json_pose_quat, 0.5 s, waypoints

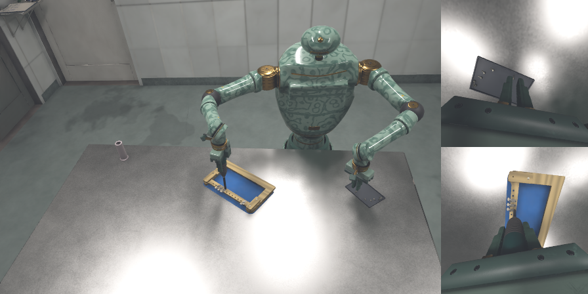R 546 -452 174, 0 -1 -100, -94 33 0, 35. L 564 137 50, 1 1 -100, -71 -70 -1, 11. Base. Camera 1647 -253 1282, -74 -13 -66, -8 99 -11
{"right": {"position": [0.546, -0.452, 0.174], "rotation": [0.003, 0.580, -0.815, 0.004], "gripper": 0.035}, "left": {"position": [0.564, 0.137, 0.050], "rotation": [0.005, -0.922, 0.388, -0.001], "gripper": 0.011}, "base": [0.000, 0.000, 0.000]}

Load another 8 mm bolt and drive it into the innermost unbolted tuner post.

{"right": {"position": [0.546, -0.452, 0.168], "rotation": [0.004, 0.578, -0.816, 0.004], "gripper": 0.025}, "left": {"position": [0.564, 0.136, 0.050], "rotation": [0.005, -0.922, 0.388, 0.000]}}
